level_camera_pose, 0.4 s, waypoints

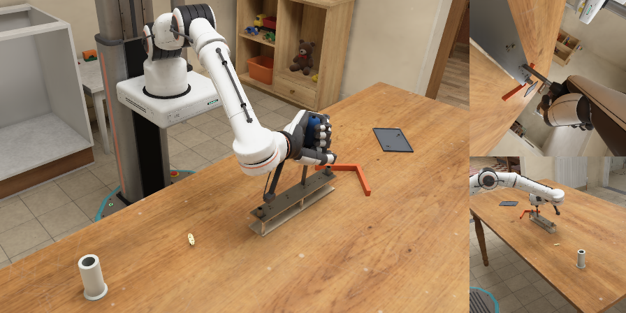R 280 554 888, 98 18 12, -15 17 98, 0, tips 49 92 145, 29 60 90, 8 56 92, -14 51 85, -31 49 80. Base. Camera 717, 1 55 84, 100 -1 0
R570639472598518512485517598000t500500500i500500500m500500500r500500500l500500500 B500500500

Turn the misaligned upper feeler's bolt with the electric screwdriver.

R570638472598517512486517598000t499501500i500503495m499509494r499510494l499507493
